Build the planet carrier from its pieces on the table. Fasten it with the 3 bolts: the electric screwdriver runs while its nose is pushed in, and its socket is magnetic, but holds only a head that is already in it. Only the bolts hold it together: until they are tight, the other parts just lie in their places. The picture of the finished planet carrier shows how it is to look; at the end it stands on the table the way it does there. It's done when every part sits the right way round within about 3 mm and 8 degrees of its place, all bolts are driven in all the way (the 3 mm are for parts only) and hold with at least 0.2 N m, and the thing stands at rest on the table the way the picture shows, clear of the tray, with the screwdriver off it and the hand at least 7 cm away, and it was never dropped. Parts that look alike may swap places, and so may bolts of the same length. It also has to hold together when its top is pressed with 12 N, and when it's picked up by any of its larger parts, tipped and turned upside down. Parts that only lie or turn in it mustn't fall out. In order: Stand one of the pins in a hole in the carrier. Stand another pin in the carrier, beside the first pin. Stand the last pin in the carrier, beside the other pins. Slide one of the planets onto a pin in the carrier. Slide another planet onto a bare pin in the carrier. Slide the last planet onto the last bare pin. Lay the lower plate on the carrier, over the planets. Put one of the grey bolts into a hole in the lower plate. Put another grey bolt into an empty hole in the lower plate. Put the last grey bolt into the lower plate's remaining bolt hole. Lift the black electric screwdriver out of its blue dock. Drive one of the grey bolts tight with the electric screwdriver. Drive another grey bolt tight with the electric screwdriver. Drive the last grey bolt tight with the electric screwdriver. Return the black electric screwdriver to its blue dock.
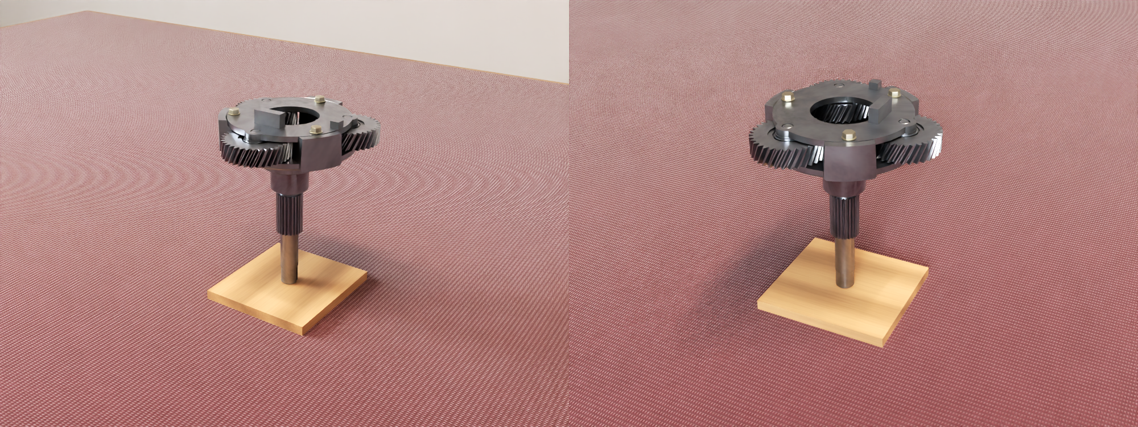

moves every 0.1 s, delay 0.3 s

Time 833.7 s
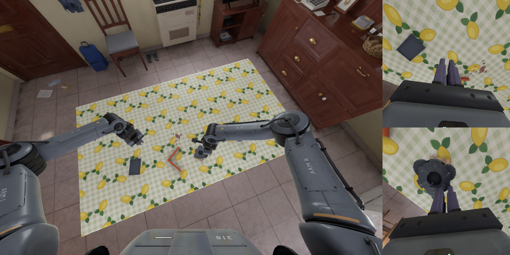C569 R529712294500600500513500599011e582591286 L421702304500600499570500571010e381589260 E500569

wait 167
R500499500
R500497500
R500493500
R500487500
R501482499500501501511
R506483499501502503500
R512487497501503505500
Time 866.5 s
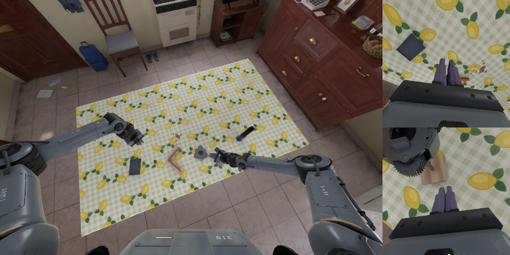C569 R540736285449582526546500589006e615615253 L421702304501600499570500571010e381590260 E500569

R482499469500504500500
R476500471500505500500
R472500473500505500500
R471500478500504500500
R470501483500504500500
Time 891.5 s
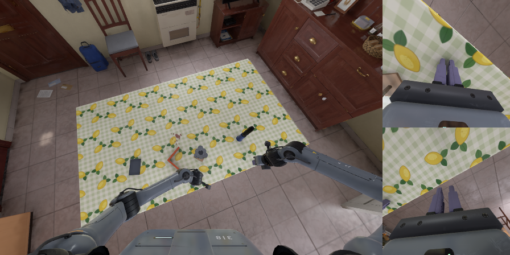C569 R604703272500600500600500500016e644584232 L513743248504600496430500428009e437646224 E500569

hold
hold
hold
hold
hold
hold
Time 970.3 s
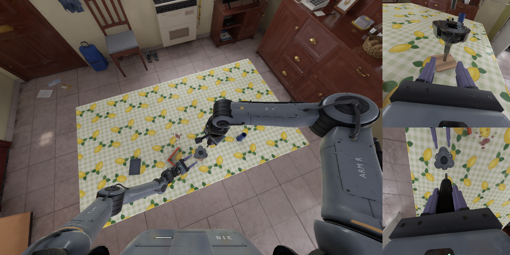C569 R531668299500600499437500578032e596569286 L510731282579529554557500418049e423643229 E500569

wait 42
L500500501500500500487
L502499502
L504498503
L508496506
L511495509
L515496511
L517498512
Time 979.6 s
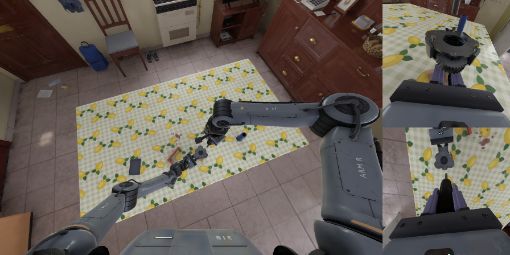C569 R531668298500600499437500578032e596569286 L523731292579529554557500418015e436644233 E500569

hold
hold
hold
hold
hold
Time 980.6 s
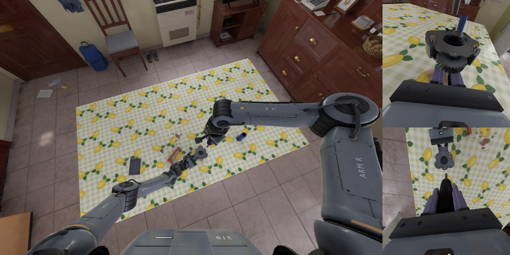C569 R531668298500600499437500578032e596569286 L523731292579529554557500418015e436644233 E500569

L500501501
L500503501
hold
hold
hold
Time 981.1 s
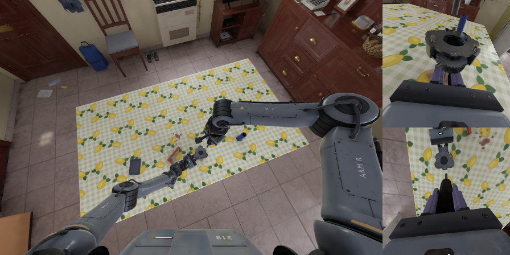C569 R531668298500600499437500578032e596569286 L523731292579529554557500418015e436644233 E500569

hold
hold
hold
hold
hold
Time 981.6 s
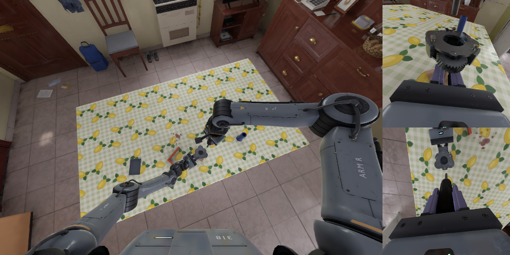C569 R531668298500600499437500578032e596569286 L523731292579528554557500418015e437644233 E500569

hold
hold
hold
hold
hold
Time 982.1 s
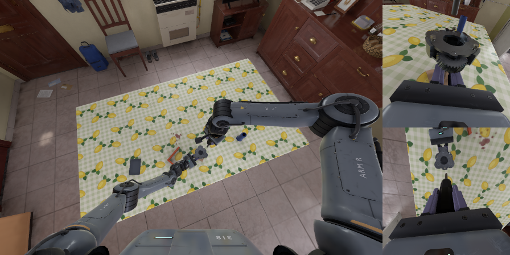C569 R531668298500600499437500578032e596569286 L523731292579528554557500418015e437644233 E500569

hold
hold
hold
hold
hold
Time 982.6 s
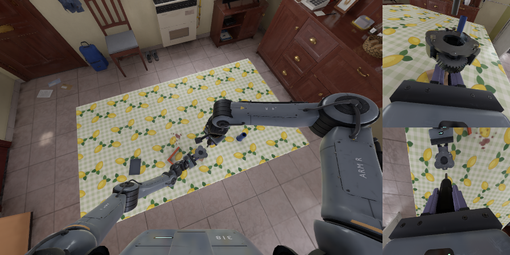C569 R531668298500600499437500578032e596569286 L523731292579528554557500418015e437644233 E500569

hold
hold
hold
hold
hold
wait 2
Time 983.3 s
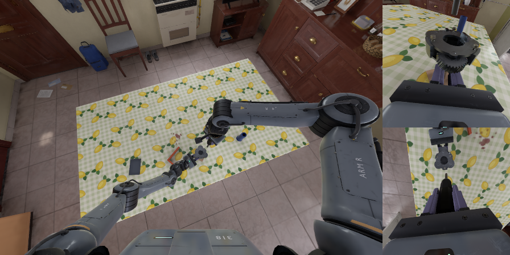C569 R531668298500600499437500578032e596569286 L523731292579528554557500418015e437644233 E500569

hold
hold
hold
hold
hold
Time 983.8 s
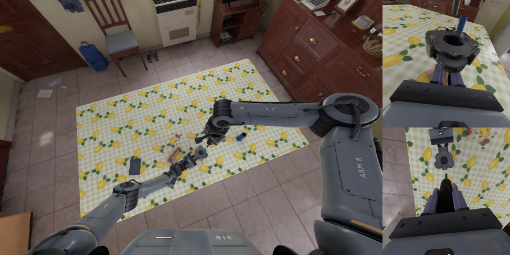C569 R531668298500600499437500578032e596569286 L523731292579528554557500418015e437644233 E500569

hold
hold
hold
hold
hold
hold
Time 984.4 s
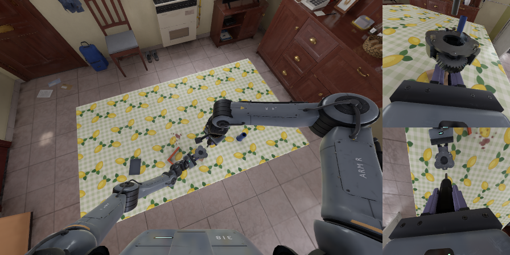C569 R531668298500600499437500578032e596569286 L523731292579528554557500418015e437644233 E500569

hold
hold
hold
hold
hold
hold
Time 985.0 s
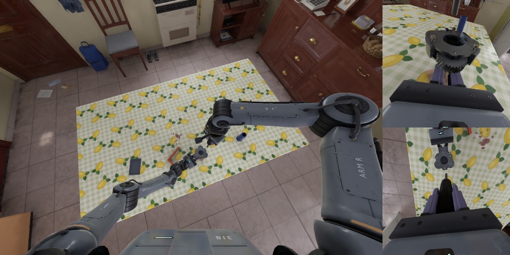C569 R531668298500600499437500578032e596569286 L523731292579528554557500418015e437644233 E500569

hold
hold
hold
hold
hold
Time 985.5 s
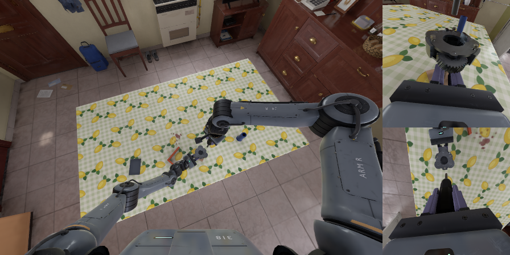C569 R531668298500600499437500578032e596569286 L523731292579528554557500418015e437644233 E500569

hold
hold
hold
hold
hold
hold
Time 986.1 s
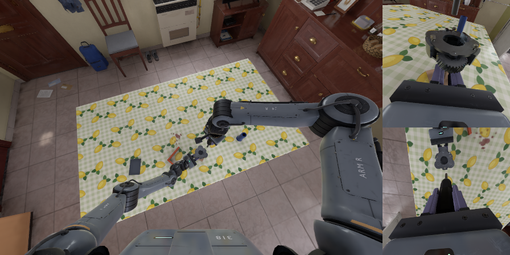C569 R531668298500600499437500578032e596569286 L523731292579528554557500418015e437644233 E500569

hold
hold
hold
hold
hold
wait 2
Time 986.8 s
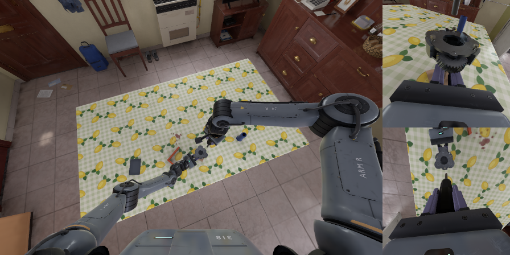C569 R531668298500600499437500578032e596569286 L523731292579528554557500418015e437644233 E500569

hold
hold
hold
hold
hold
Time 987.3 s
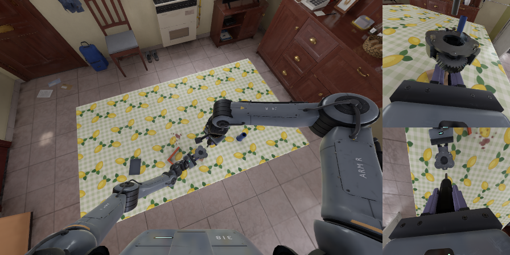C569 R531668298500600499437500578032e596569286 L523731292579528554557500418015e437644233 E500569

hold
hold
hold
hold
hold
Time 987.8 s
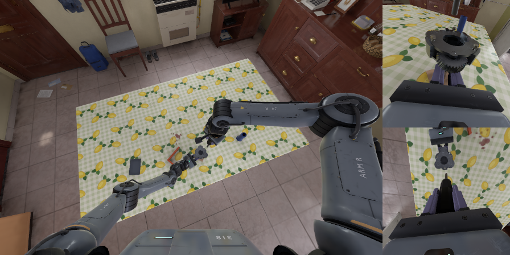C569 R531668298500600499437500578032e596569286 L523731292579528554557500418015e437644233 E500569

hold
hold
hold
hold
hold
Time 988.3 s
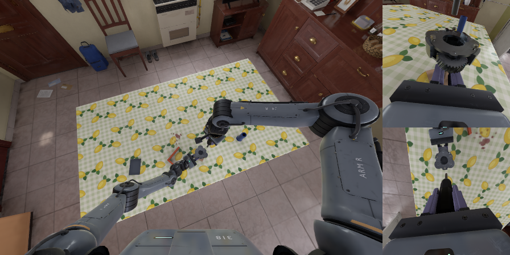C569 R531668298500600499437500578032e596569286 L523731292579528554557500418015e437644233 E500569

hold
hold
hold
hold
hold
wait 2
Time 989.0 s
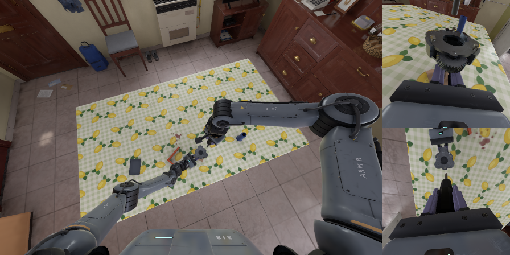C569 R531668298500600499437500578032e596569286 L523731292579528554557500418015e437644233 E500569

hold
hold
hold
hold
hold
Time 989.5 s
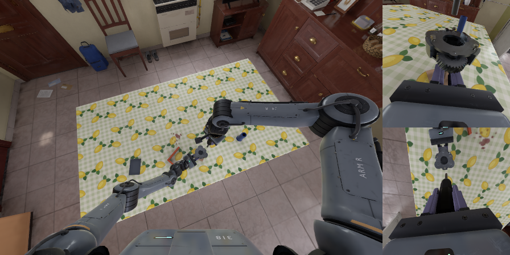C569 R531668298500600499437500578032e596569286 L523731292579528554557500418015e437644233 E500569

hold
hold
hold
hold
hold
